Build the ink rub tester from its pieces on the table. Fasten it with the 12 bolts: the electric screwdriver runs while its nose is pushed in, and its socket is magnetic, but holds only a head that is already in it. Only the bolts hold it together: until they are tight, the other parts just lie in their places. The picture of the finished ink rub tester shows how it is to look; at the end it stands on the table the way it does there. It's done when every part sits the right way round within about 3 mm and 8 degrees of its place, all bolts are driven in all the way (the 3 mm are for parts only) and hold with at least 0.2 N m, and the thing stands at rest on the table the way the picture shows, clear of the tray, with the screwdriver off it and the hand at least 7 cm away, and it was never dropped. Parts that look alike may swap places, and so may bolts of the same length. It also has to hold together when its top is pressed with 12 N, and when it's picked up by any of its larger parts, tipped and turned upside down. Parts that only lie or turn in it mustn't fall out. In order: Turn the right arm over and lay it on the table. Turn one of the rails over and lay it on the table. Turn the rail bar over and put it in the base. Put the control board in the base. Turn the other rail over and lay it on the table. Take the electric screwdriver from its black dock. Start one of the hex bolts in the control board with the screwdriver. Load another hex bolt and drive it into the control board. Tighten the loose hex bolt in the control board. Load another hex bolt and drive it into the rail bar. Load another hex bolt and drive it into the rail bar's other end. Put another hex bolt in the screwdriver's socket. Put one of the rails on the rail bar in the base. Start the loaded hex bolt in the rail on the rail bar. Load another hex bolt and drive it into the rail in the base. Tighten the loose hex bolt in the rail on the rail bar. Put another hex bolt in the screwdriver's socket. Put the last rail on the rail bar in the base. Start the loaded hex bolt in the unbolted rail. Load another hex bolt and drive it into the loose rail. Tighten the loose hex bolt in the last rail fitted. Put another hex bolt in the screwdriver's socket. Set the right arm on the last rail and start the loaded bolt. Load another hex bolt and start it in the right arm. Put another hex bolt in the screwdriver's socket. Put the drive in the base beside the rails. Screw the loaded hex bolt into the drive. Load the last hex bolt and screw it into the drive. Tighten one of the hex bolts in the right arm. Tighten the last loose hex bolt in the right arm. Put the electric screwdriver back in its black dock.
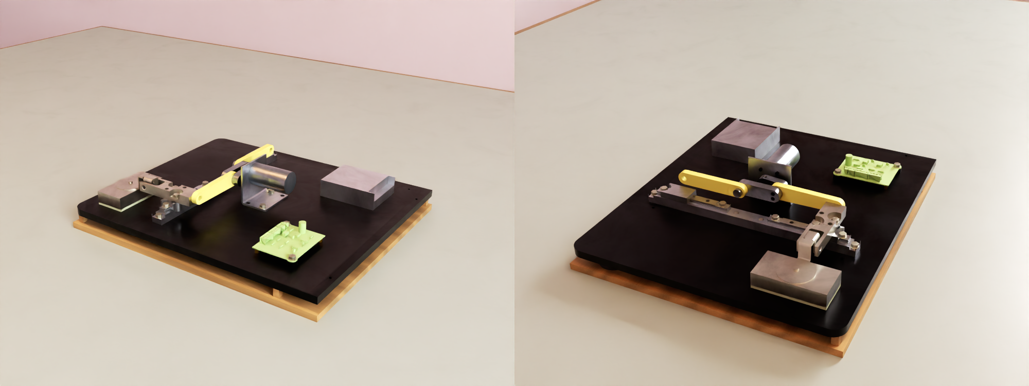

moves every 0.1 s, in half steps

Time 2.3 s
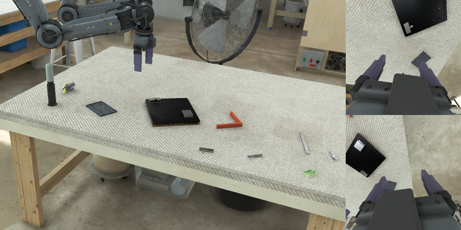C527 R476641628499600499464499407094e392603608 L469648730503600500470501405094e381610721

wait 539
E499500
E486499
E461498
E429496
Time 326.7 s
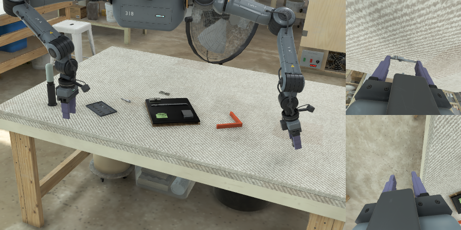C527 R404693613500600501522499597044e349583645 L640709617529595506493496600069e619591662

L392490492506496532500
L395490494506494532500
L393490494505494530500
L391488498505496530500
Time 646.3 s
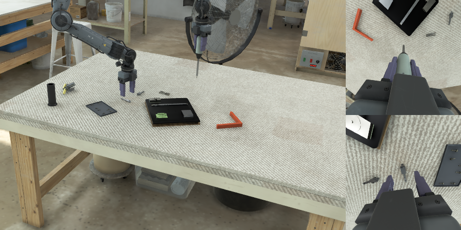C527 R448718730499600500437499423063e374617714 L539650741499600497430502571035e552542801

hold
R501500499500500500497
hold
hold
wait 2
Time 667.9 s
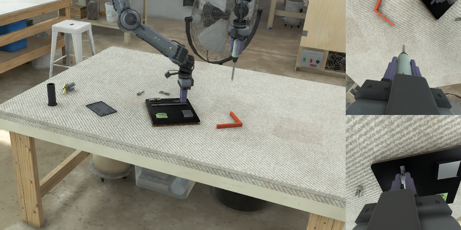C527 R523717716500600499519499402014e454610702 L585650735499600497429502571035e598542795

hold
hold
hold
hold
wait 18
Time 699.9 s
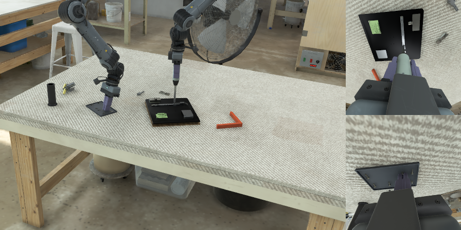C527 R425726694480596478571498430002e396597677 L513678716498600498500502600035e563567748

hold
hold
L500498500
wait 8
L501500499
hold
L500502500
hold
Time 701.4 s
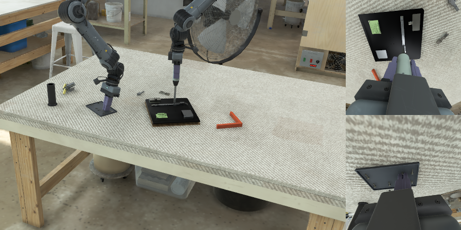C527 R425726694480596478571498430002e396597677 L513679716498600498500502600035e563567748

hold
hold
hold
hold
L500502503
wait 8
L501504501
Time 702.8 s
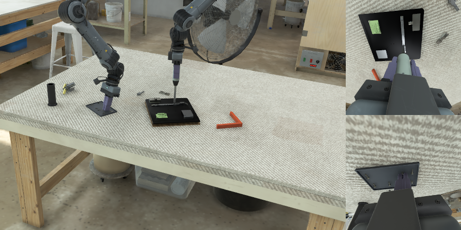C527 R425726694480596478571498430002e396597677 L512679716498600498500502600035e563567748

L501508501
hold
L501506501
L501506501
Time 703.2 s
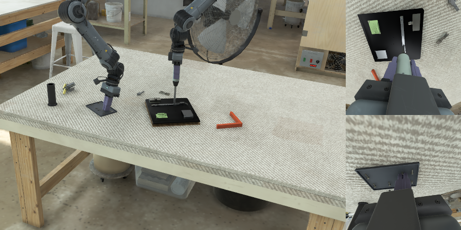C527 R425726694480596478571498430002e396597677 L513679716497600498500502600035e563567748

L500506503
hold
hold
hold
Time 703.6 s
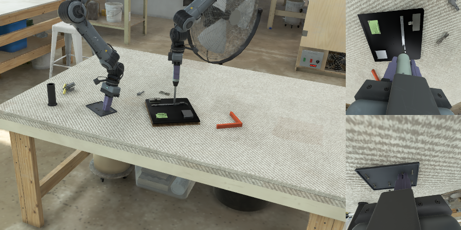C527 R425726694480596478571498430002e396597677 L513680716498600498500502600035e563567748

hold
L501506501
hold
hold
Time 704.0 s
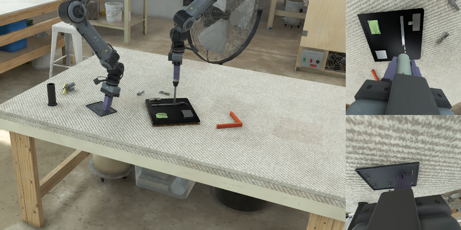C527 R425726694480596478571498430002e396597677 L513680716498600498500502600035e563568748

L499506501
hold
hold
hold
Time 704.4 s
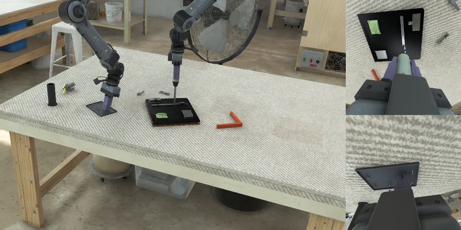C527 R425726694480596478571498430002e396597677 L512680716498600498500502600035e563568748

hold
hold
hold
hold
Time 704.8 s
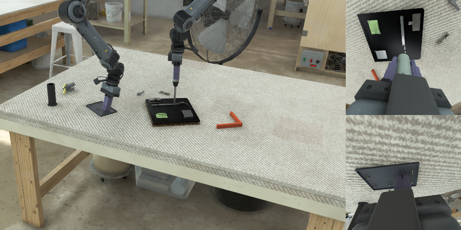C527 R425726694480596478571498430002e396597677 L512680716498600498500502600035e563568748

hold
hold
hold
hold
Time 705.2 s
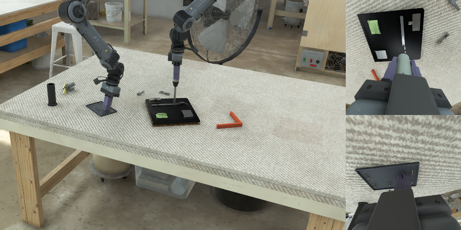C527 R425726694480596478571498430002e396597677 L512680716498600498500502600035e563568748

hold
hold
hold
L500500503
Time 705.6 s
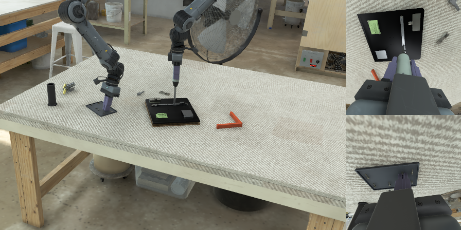C527 R425726694480596478571498430002e396597677 L512680716498600498500502600035e563568748

L500494503
L501488501
L503478500
L503464500
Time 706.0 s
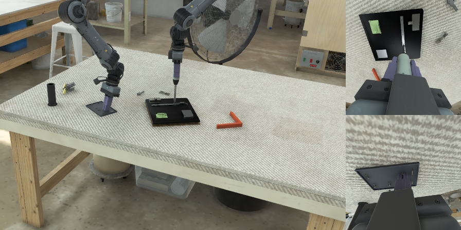C527 R425726694480596478571498430002e396597677 L513676716498600498500502600035e564566748

L501454501
L500458500e511472494
Re507502495 L500468500
L500482500
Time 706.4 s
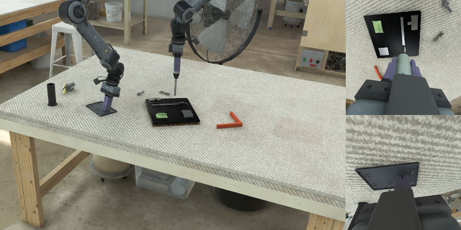C527 R425726694481596478571498430002e396598677 L513668717498600498500502600035e566561747

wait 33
L500498500
hold
hold
hold
hold
hold
R501498499
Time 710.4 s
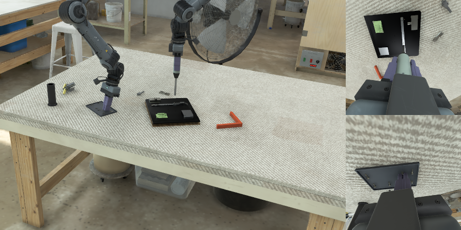C527 R425726694480596478571498430002e397597676 L513669716498600498500502600035e566561747

R503488500
R507474498
R515460498501502496500
R534458498505508488500
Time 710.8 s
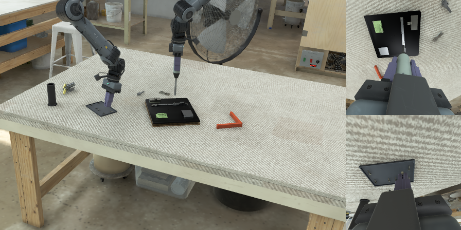C527 R428719694483596479570497429002e394595675 L513668717498600498500502600035e566561747

R566468498510512477500
R595482497513516468500
R607490498514520464500
R609490496515520462500
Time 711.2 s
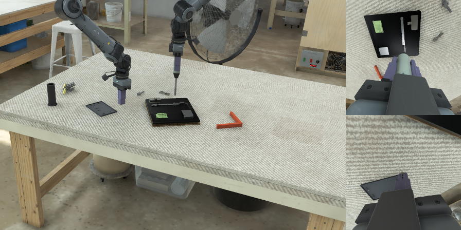C527 R449716694504599489558489420002e393592672 L513668717498600498500502600035e566561747

R612486493517520461500
R613484492515520460500 L500494500
R614484493515520460500e518508501 L500484500
R613484495515520462500 L501472499
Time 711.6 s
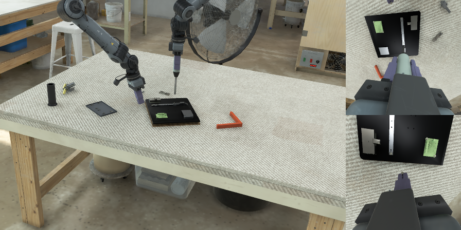C527 R475713693532595498541484410002e396593672 L513666717498600498500502600035e567560747

R610482492515520462500 L504456496500498500500
R606482494514520461500 L511446491500492500500
R607484495514520461500 L525452479500480500500
R612486496514520461500 L541462464500466500500
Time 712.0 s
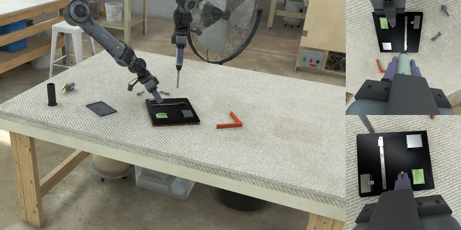C527 R500709692558582501523486404002e401598676 L516656713498600498489502599035e570554748

R613486495515520462500 L556468451500454500500
R610484495515520462500 L565472440500446500500
R609482494514520461500 L565476440500444500500e507486504
R603484494515520462500 L563478446500448500500
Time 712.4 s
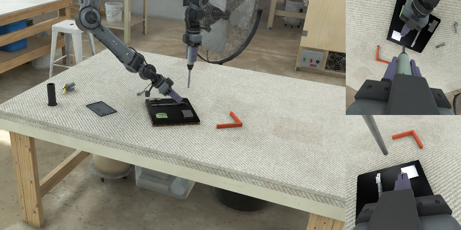C527 R525705691579562499505493400002e411606684 L529651700498600498450501587035e572551750

R596488493514518467500e564534542 L554480452500454500500
R580490495510516474500 L543484461500462500500
R554492497506510481500 L530488473499474499500
R527496500504506490500 L518490484499486499500
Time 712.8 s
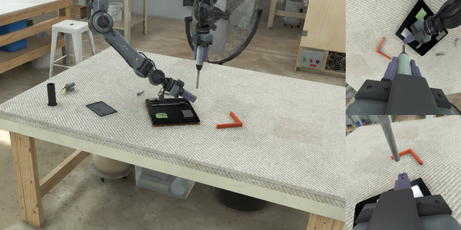C527 R541702690588547495494501400002e423612692 L538648692499600497430502572035e572551749

R508498500 L507496493500494500500
L501498496
R499500499500500500500
R500502500
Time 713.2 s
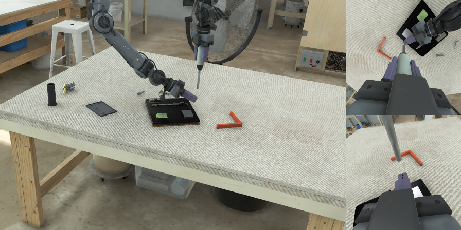C527 R541702690589546495493501400002e424612693 L538648691499600497429501571035e572550749

hold
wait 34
R500498500
R500490500500510500500
R501480501500522500500
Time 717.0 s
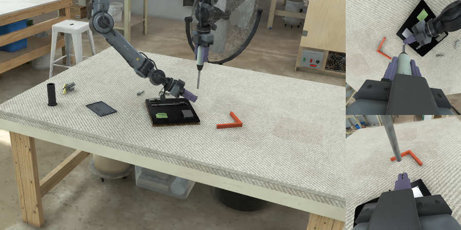C527 R541701690588546492491501400002e423613694 L538647691499600497429501571035e572550749

R501468501499538499500
R500460500499550499500
R497464500500546500500
R497474497500534500500
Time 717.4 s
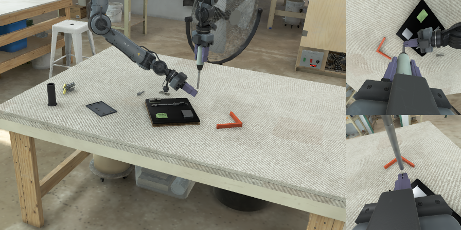C527 R540694689582546466461501408002e420616704 L538648692499600497429501571035e572550749

R500482494500518500500e508504518
R503490497500506500500
R501494499
hold
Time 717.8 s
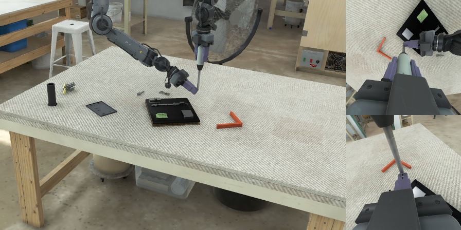C527 R540691689579546459453501412002e421617707 L538648691499600497429501571035e572550749

R499498501
hold
R500496497
R503496497
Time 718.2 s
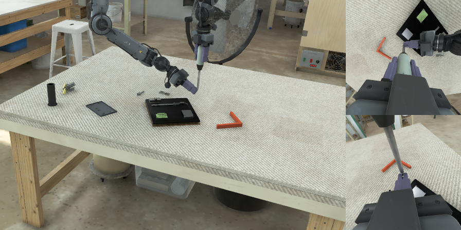C527 R540691689579547459453501411002e420617707 L538647691499600497429501571035e572550749

R503496497500492500500
R501494499499484499500
R499494499499498499500
R500494503501516499500 L501502501500500500500
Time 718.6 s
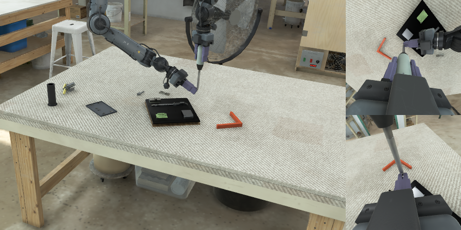C527 R540691688580547462458500409002e419616704 L538647691499600497429502571035e572550749

R503496508501524499500 L502502504
R501496501499522499500
R501496499499508499500
R501496499499492499500
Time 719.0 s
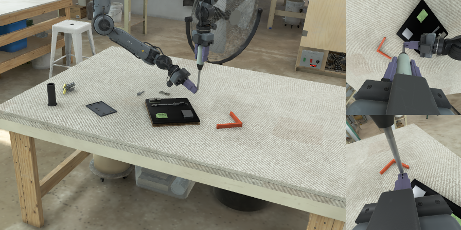C527 R540691689575547453446501416002e422618711 L538647692499600497429502571035e572550749

R499496499499490499500
hold
hold
R501496501
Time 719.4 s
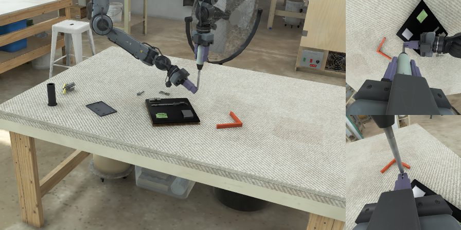C527 R540691689577547456450501413002e421617709 L538647692499600497429502571035e572550749

hold
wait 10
R500498500
R500502500
R501504501
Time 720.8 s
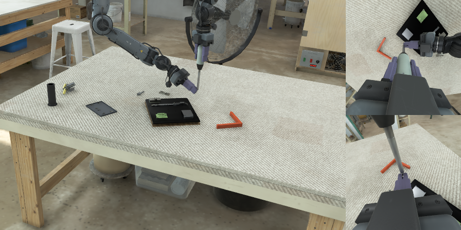C527 R540691689577546456450501413002e421617709 L538647691499600497429502571035e572550749

hold
R499500501
R496498499
R499498499
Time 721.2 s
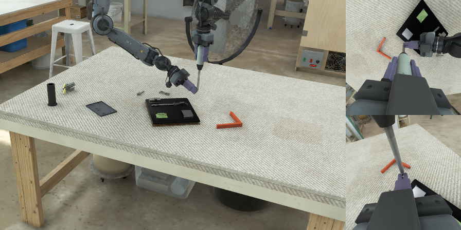C527 R540691689577546456450501413002e421617709 L538647692499600497429501571035e572550749

R501498499
R504498501
hold
R501496501500496500500
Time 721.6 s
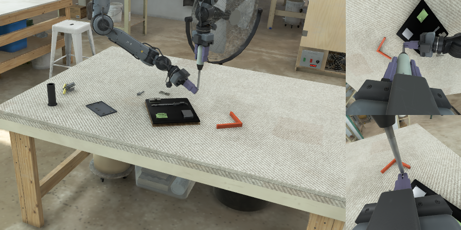C527 R541691689577546456450501414002e422617709 L538647692499600497429502571035e572550749

R499496499500486500500
R497496497
R500496497499504499500
R503498503500520497500
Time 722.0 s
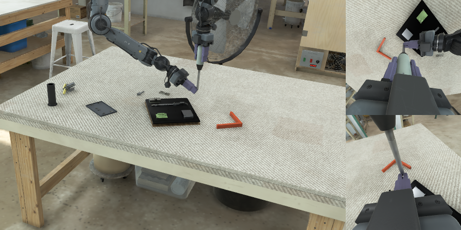C527 R540690688578546459453500412002e420617707 L538647691499600497429501571035e572550749

R502498504501524499500e524510536
R499498501500518500500
R498496496499500499500
R499496499500490500500
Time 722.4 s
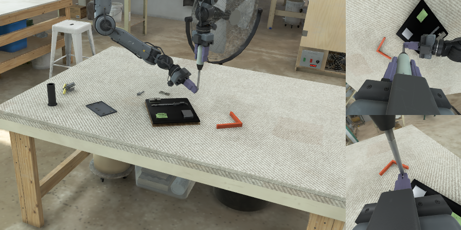C527 R540690689574546451444501417002e423618712 L538647692499600497429501571035e572550749

R499496499500492500500
hold
hold
hold
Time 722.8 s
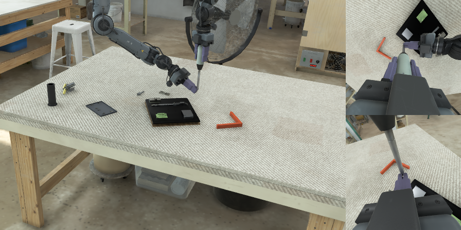C527 R540690689575547454447501415002e422617710 L538647692499600497429501571035e572550749

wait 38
R500498500499500499515
R500498500499500499509
R500498500500500500500
hold
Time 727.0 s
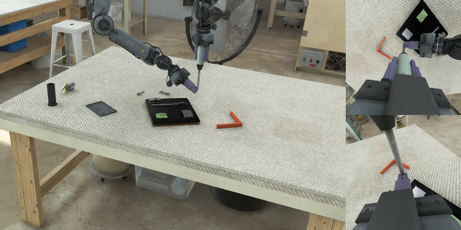C527 R540690689575547454447501415003e422617710 L538647692499600497429501571035e572550749

hold
hold
R499502501
R493508505
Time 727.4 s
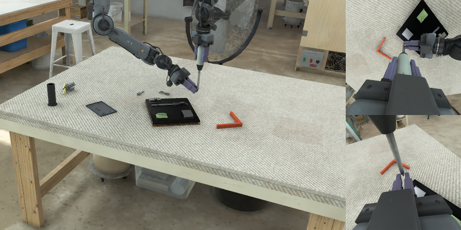C527 R540690689575546453447501415011e422617710 L538648692499600497429502571035e572550749

R483514509
R464520513506506500500
R447522514511512499505 L500498500
R430522509521522500500 L496502507
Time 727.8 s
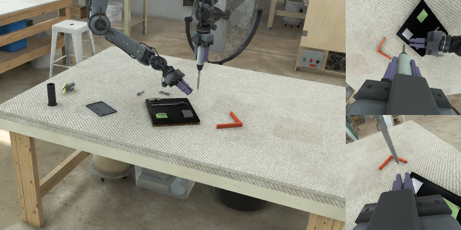C527 R531695692572549452442506419011e417618713 L538648692499600497429502571035e572550749

R415522501533532503503 L492508517
R405524497538538502500e439494520 L485516532
R401524496540542501500 L478522545
R398526496540542501500 L472532561e515518522
